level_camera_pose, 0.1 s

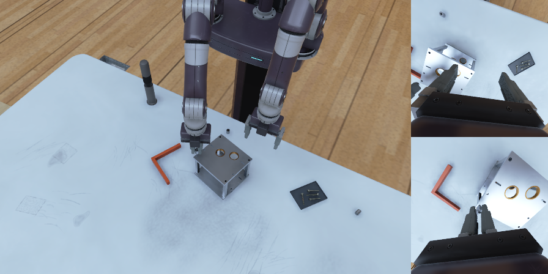R -35 936 615, 0 100 1, 100 0 -7, 13. L 188 895 629, -1 100 0, 90 1 -43, 94. Base. Camera 1863, 0 81 58, 100 0 0
R491734404500600501600500493013 L547724407499600500590501457094 B500500500

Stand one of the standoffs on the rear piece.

R492735403500600501600500493008 L547724407500600500590500457094
